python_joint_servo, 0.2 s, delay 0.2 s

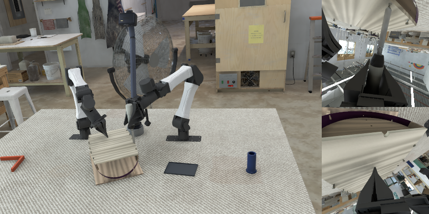R joints 35 -10 118 39 69 1, 284 -67 129, 21 59 -78, -68 66 31, 0. L joints 36 -29 132 3 90 0, 356 81 230, 77 -57 -27, 59 80 0, 29. Camera 1657 535 852, -91 -20 -37, -18 98 -8
right.servo_j([0.610, -0.171, 2.054, 0.679, 1.199, 0.019])
right.gripper.move(0.000)
left.servo_j([0.636, -0.500, 2.299, 0.051, 1.571, -0.002])
left.gripper.move(0.029)

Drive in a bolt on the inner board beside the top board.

left.gripper.move(0.019)
